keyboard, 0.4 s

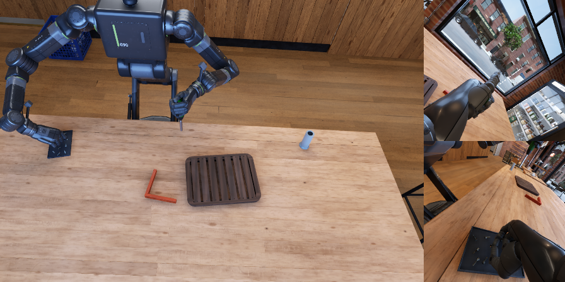R -642 1108 818, 1 98 20, 100 0 -6, 0, tips 17 41 106, 19 53 107, 7 45 63, -10 43 56, -22 42 51. L -140 808 795, -97 0 -23, -23 0 97, 0, tips 66 -94 79, 22 -43 78, 5 -41 77, -12 -39 75, -29 -50 79. Base. Camera 1881, 4 79 61, 100 -6 0

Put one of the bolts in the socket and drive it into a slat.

R> d2 r25 s2 i1 L> a19 r20 w5 k2 e4 j1
